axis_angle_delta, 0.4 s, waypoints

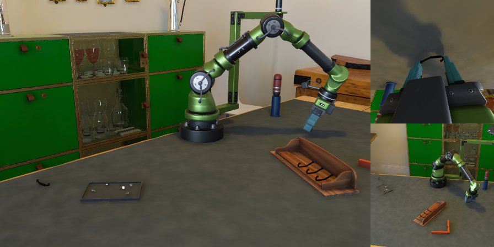R 277 309 39, -37 -13 -92, 39 -92 -2, 53. Camera 920 -933 443, -71 65 -29, 68 74 0

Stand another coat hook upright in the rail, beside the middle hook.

position: 0.4 0.1 0.3; rotation: -0.11 0.65 -0.75 36.1; gripper: 4.8
